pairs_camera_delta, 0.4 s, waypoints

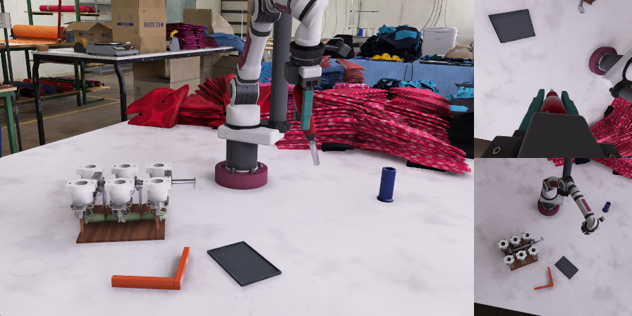R 144 -86 971, 2 82 58, -21 -56 80, 34. Camera 495, 3 -95 -30

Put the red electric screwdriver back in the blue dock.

position x=+132 y=-26 z=+101 rotation rx=+0.8 ry=-3.5 rz=+13.0 grip=-10
